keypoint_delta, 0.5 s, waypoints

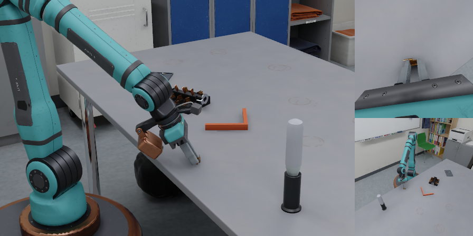R 19 747 1450, 46 89 0, -2 1 -100, 18. Base. Camera 764, -1 40 92, 100 3 0

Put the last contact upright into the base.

R548460518442520505454520515
